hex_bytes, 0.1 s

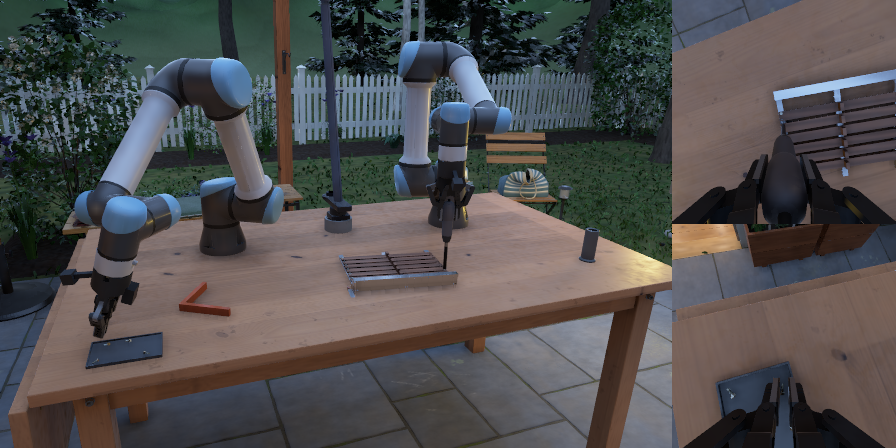R -498 558 951, -34 94 8, -3 -10 99, 9. L 319 423 1349, 1 100 -2, -100 1 1, 34. Camera 612, 0 32 95, 100 -1 0

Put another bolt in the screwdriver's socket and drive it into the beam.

801800800800800800E3A7F87F6800800800800B6D
